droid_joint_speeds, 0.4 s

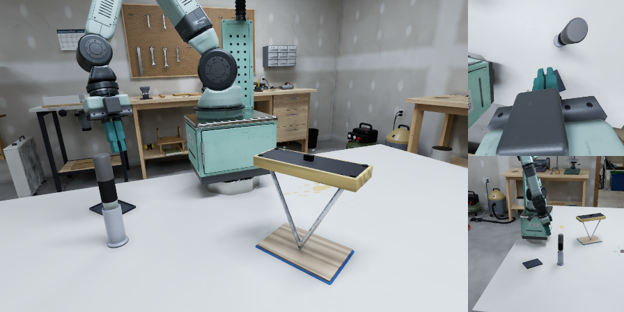R joints 106 26 35 135 0 25 -96, 138 -330 208, 23 10 -97, 39 -92 0, 6. Camera 816 -258 370, -91 30 -30, 33 94 -4

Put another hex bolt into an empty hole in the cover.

[-0.08, -0.18, 0.47, -0.07, 0.30, 0.29, -0.06, 1.00]
